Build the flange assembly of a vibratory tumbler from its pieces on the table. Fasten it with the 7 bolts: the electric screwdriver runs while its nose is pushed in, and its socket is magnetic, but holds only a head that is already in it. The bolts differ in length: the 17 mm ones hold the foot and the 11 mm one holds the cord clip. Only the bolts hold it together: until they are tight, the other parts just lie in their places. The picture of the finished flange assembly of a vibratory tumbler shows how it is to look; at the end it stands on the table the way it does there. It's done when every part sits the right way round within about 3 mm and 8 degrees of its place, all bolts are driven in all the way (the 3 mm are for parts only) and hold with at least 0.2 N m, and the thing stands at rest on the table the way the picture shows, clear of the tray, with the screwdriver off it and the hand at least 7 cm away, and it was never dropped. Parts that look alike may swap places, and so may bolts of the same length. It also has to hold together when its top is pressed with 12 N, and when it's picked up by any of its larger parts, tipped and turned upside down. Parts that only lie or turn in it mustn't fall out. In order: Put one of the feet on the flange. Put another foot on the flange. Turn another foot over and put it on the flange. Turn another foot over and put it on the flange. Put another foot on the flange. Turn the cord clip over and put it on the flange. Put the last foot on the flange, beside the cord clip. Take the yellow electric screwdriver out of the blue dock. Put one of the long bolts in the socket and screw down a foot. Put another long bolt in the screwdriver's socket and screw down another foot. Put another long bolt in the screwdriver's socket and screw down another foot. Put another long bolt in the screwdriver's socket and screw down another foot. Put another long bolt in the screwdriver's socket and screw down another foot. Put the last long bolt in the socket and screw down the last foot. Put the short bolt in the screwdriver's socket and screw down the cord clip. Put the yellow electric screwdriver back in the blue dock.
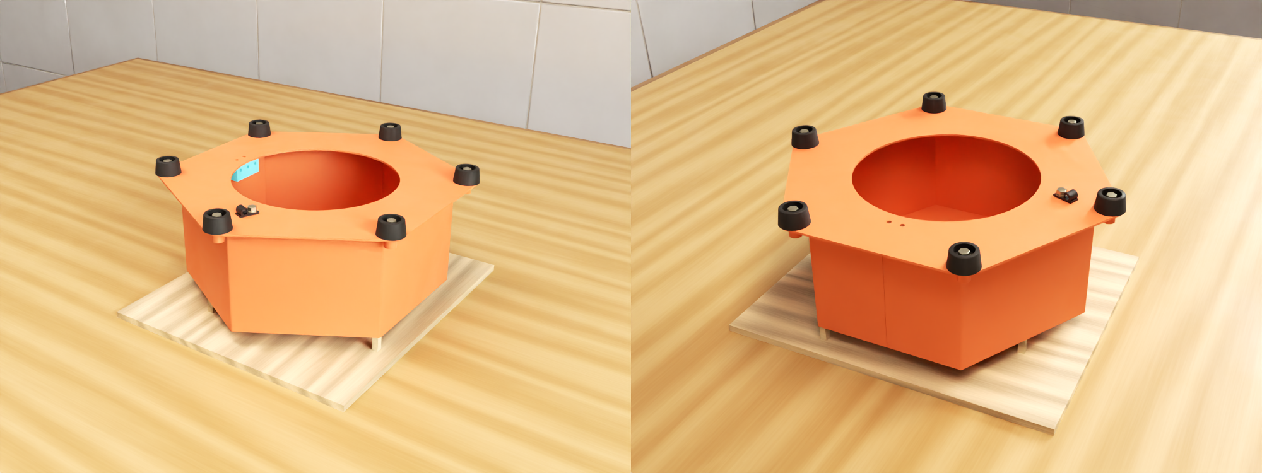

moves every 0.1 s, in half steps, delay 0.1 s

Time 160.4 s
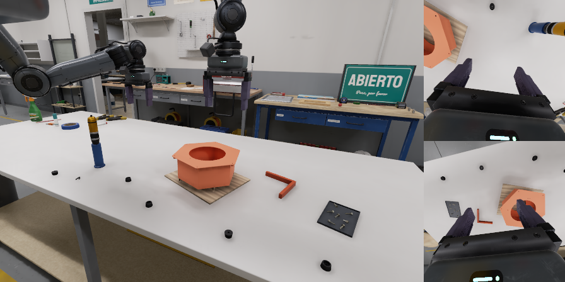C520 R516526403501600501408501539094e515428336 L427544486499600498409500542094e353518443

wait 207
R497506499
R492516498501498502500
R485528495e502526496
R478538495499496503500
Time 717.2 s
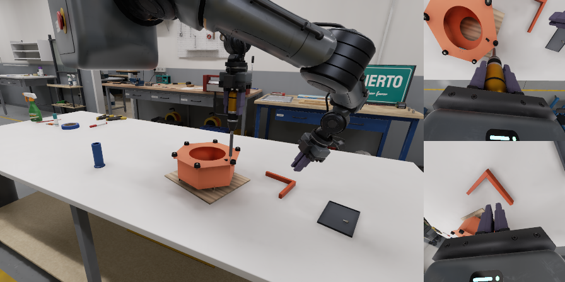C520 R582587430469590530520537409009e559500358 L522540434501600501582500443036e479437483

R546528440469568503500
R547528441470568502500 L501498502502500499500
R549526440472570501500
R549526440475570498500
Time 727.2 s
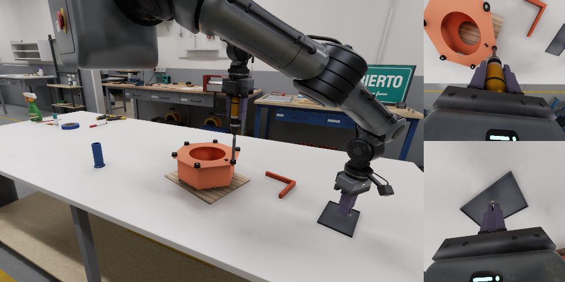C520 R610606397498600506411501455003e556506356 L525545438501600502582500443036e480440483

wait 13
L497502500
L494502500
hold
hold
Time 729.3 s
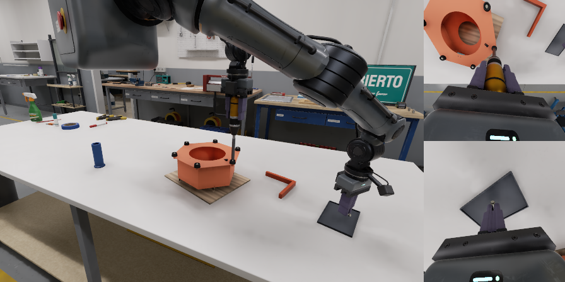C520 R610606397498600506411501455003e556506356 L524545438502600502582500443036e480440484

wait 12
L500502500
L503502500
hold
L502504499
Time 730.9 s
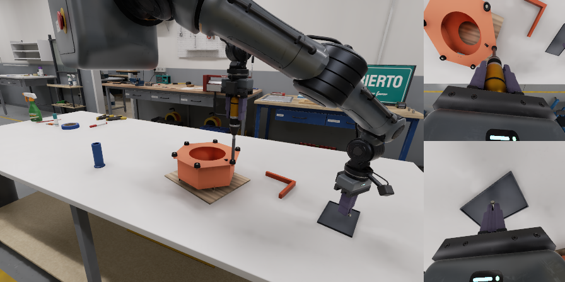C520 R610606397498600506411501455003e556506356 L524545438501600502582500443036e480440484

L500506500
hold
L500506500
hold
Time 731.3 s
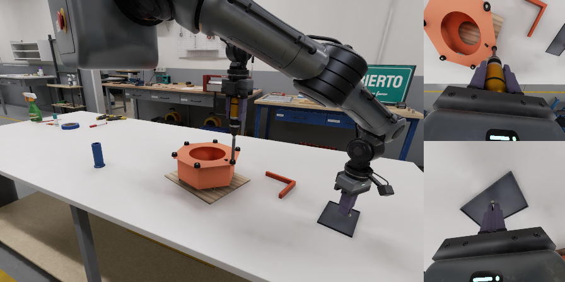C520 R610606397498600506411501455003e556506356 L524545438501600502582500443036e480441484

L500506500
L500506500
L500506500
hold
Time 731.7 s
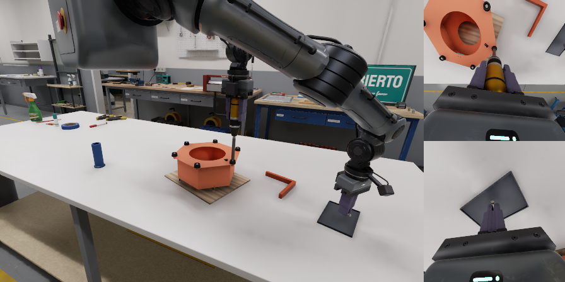C520 R610606397498600506411501455003e556506356 L524546438501600502582500443036e480441484

L500506500
hold
L500506500
L500506500
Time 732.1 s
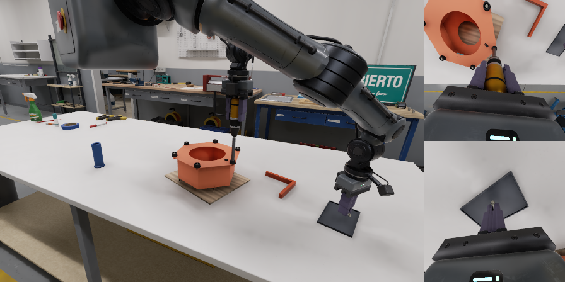C520 R610606397498600506411501455003e556506356 L524546438501600502582500443036e480441484

hold
L501506502
hold
L500506500
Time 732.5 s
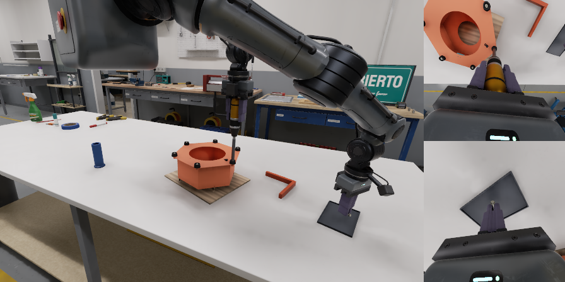C520 R610606397498600506411501455003e556506356 L524546438501600502582500443036e480441484

L500508500500500500500
hold
hold
hold
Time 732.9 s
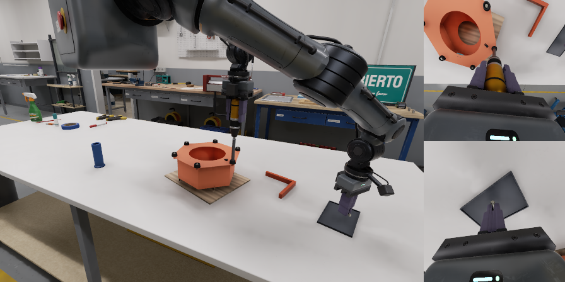C520 R610606397498600506411501455003e556506356 L524547438501600502582501443036e480442483

L500508500
hold
hold
L499508498
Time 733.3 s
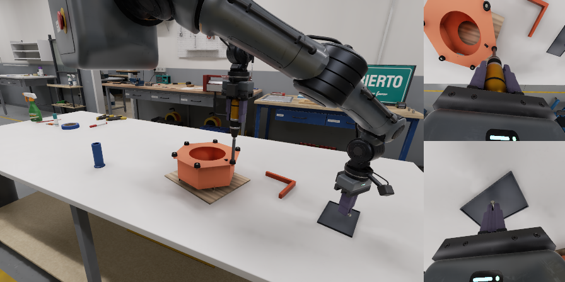C520 R610606397498600506411501455003e556506356 L524547438500600502582501443036e480442483

hold
L500508500
L500508500
hold
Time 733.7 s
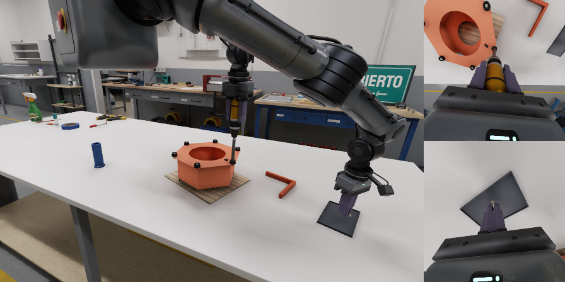C520 R610606397498600506411501455003e556506356 L524547438500600502582501443036e480442483

L497508500
hold
hold
hold
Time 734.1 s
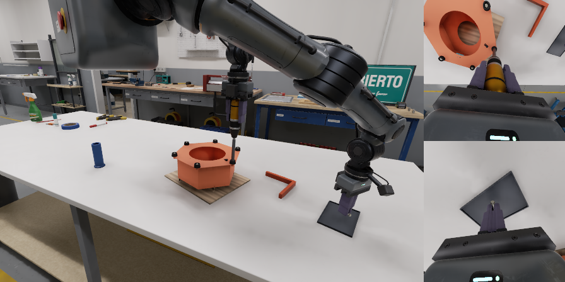C520 R610606397498600506411501455003e556506356 L524547438501600502582500443036e480442483

hold
hold
hold
L500506500
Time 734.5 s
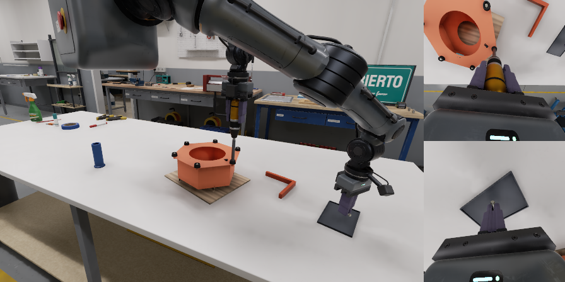C520 R610606397498600506411501455003e556506356 L524548438501600502582500443036e480442484

hold
hold
hold
hold
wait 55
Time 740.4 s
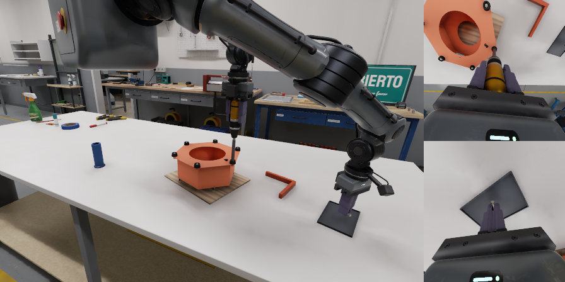C520 R610606397498600506411501455003e556506356 L524548438501600502582500443036e480442483

hold
R492496506504492499500 L498494501
R483492520509480498500 L498478501
R470484536517466496500 L503454510500508500500e487466503
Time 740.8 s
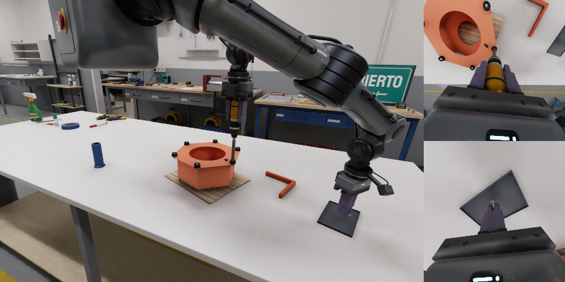C520 R610605398498600507412502453003e556506355 L524547438501600502582500443036e480442484

R459472553525452492500 L511426522500518500500
R452464561529442488500 L525424542500534500500
R449464567530438485500 L536438564500552500500
R448464568531438481500 L543448579500562500500e473454505
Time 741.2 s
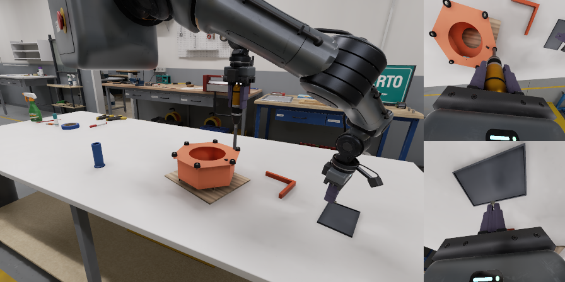C520 R602600406499598520429514431003e554504343 L526536441501600501576500435036e476433485

R449464570533440477500 L543450584500566500500
R448462565532440473500 L542448580500566500500
R449460564531442468500 L541446576500564497500
R448460565530444467500 L539450574500564497500
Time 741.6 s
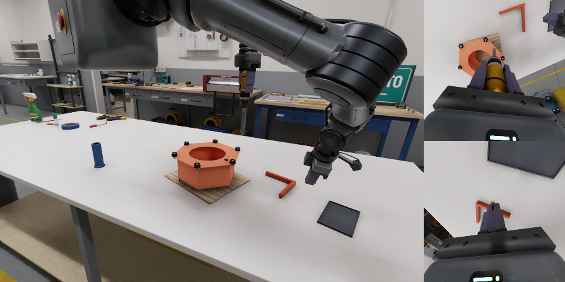C520 R587591421500590544477543413003e552502333 L537523460501600500532500405036e471424486

R448460565530446464500 L538456573502560499500e496490495
R448460565532448460500 L531472561502550499500e505508503
R451460566532452457500 L522496544500538500500
R446462567531454456500 L511512525500522500500e511520507
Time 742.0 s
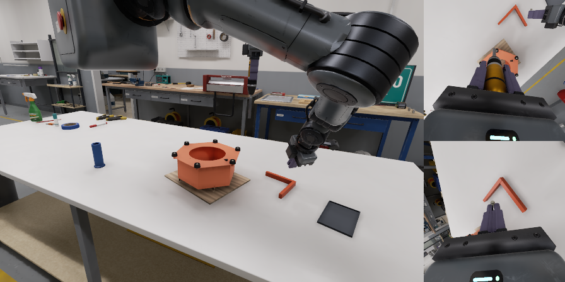C520 R575583434501577564528561426003e550501328 L546514474503600500488500401036e469421485

R446460567529456451500e497506500 L504518507
R446460567530460448500 L500514500
R446460567528462447500 L500504500500500500500
R445462565529466444500 L500500500
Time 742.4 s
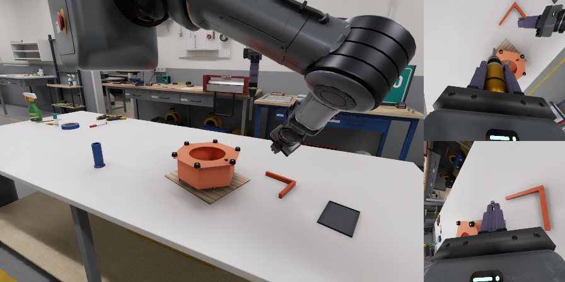C520 R563575447502560580570556456003e549503328 L548518477503600500478500402036e471425487

R447460564530468443500
R448462560527472443500
R452464554526476444500
R459470551522482452500
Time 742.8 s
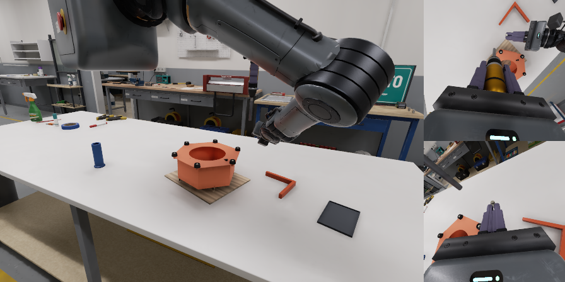C520 R551569460503541591596525486003e548509332 L547518477502600500478500402036e471425487

R469478547519488460500
R483488538511492475500
R493498529
R501502517502500499500
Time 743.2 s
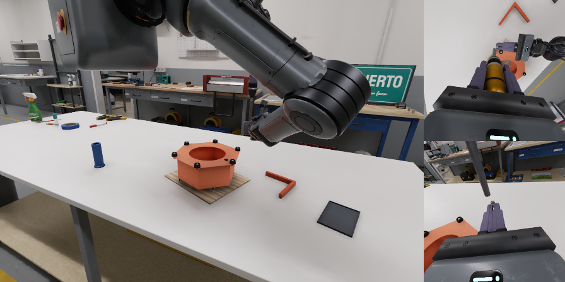C520 R544565469503528596600499497003e547515338 L547518477502600500478500402036e471425487

hold
hold
hold
hold
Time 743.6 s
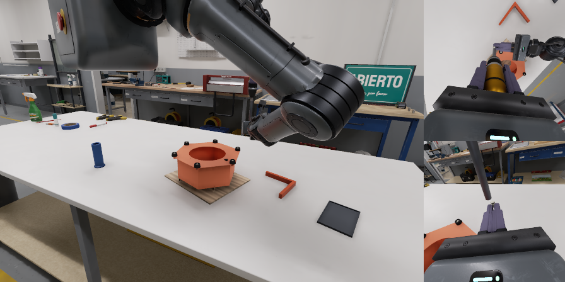C520 R544565472503527596600497498003e546516340 L547518477502600500478500402036e471425487

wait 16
L505502503
L510508505
L507508502
L503504500
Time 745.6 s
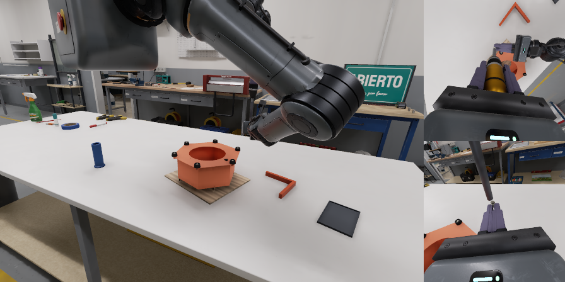C520 R544565472503527596600497498003e546516340 L548519478502600500478500402036e472426486

hold
hold
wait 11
L500500500
L500502500
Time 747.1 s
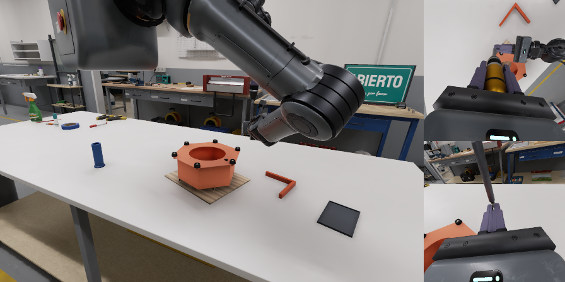C520 R544565472503527596600497498003e546516340 L549520478502600500478500402036e472427486

L500502500
L500502500500494500500
L500500500500482500500
L498500501500468500500
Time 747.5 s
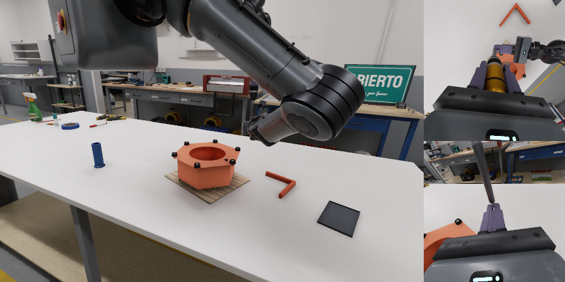C520 R544566472503528596600497498003e546516340 L549521478502600500482500402036e472427487

L501500502500458500500
L500500503500452500500
L500498503500450500500
L500500503501452502500
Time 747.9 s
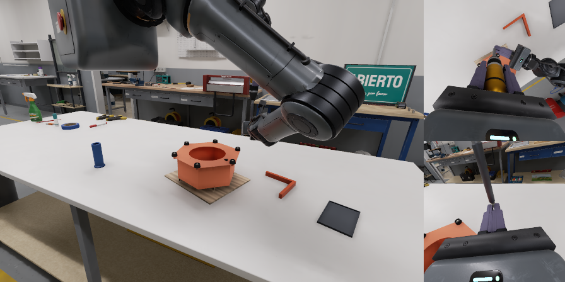C520 R544565472503528596600497498003e546516340 L548521479503600500515500401036e473429489

L500500500501456502500
L502500499500470500500
L500502500500492500500
L500502500500506500500
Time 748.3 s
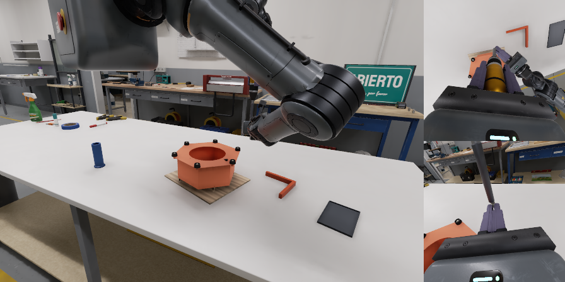C520 R544565472503528596600497498003e547516340 L548521479502600501541500409036e473432490

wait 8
L500502500
hold
hold
hold
hold
hold
hold
L500498500
L500494500
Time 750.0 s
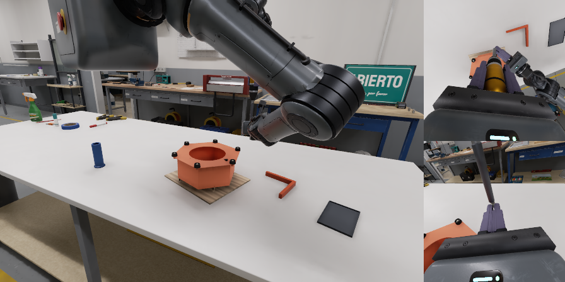C520 R544566472503528596600497498003e547516340 L548521479502600501538500408036e473431490

hold
L502498499
L502500499500496500500
L502502499500490500500
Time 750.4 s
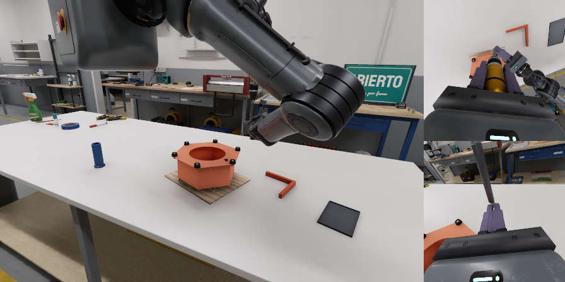C520 R544565472503527596600497498003e547516340 L548520479502600501538500408036e473431490

L500502500500476500500
L500500500500460500500
L500500500500452500500
L500500500500450500500
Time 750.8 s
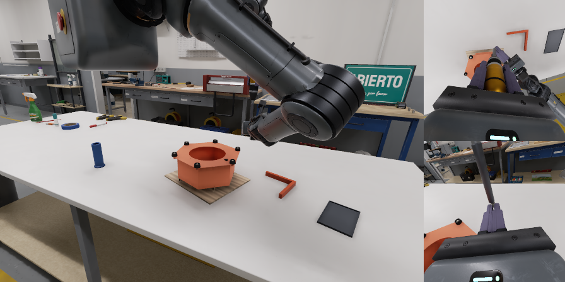C520 R544565472503528596600497498003e547516340 L547521479502600501554500416036e474433490

L500500500500452500500
L500500503500454500500
L500502500500472500500
L500504500500498500500
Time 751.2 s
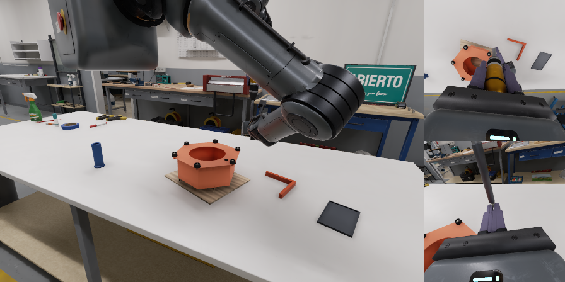C520 R544565472503528596600497498003e546516340 L546521479501600502581500442036e474436492

L500502500500508500500
hold
hold
hold
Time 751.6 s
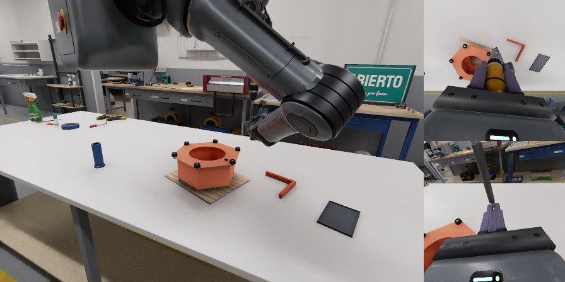C520 R544566472503528596600497498003e546516340 L546521479501600502581500442036e474436492

hold
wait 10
L500500500500494500500
L500500500500484500500
R500498500502500499500 L500500500500470500500e500498500
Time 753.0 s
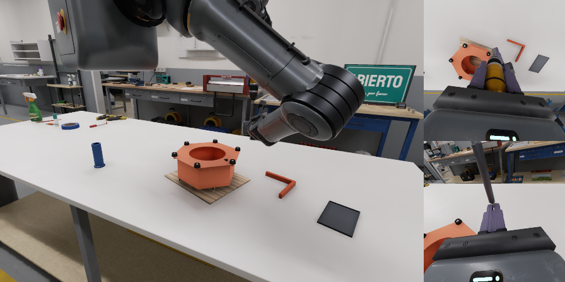C520 R544565472503528596600497498003e547516340 L546521479501600502583500445036e474436492

L500502500500456500500
R500498500 L500502500500450500500e501504502
L501502502500450500500e500500500
L501500502500454500500e499496498
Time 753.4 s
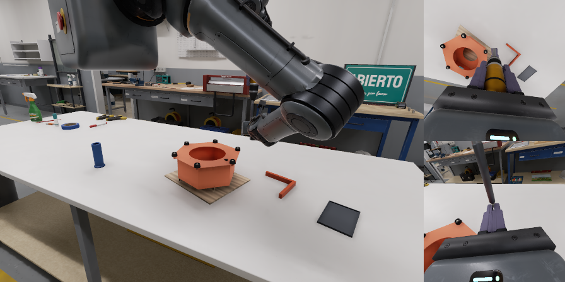C520 R544566472503527596600497498003e546516340 L545521479501600502597500475036e474436493

L500500500500460500500
L500502500500482500500
L500504500500502500500
L500504500500506500500
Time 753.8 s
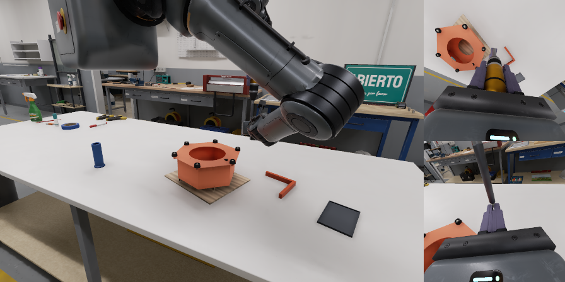C520 R544566472503528596600497498003e546516340 L545521479500600502600500497036e474436493

L500502500500504500500
hold
hold
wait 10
L500496500
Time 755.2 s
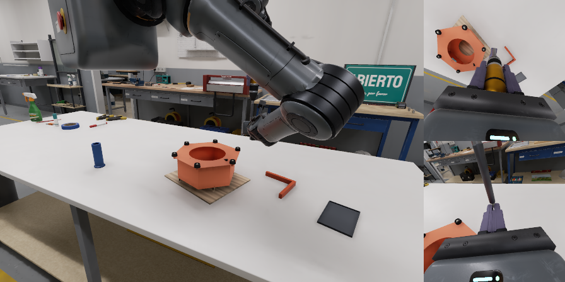C520 R544566472503528596600497498003e546516340 L545521479500600502600500494036e474436493

L500488500
L497484500
L493482501
L493486501
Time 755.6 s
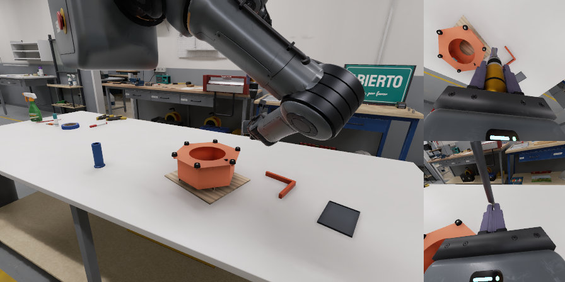C520 R544565472503527596600496498003e546516340 L544519479500600502600500494036e474435493

hold
hold
hold
hold
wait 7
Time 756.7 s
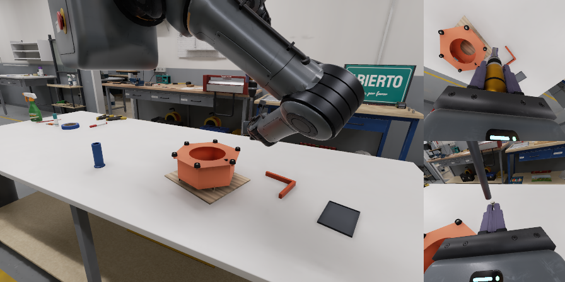C520 R544565472503527596600496498003e546516340 L543518479500600502600500494036e473434494

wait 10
L506502500
L508506501
L506506500
L502504499
hold
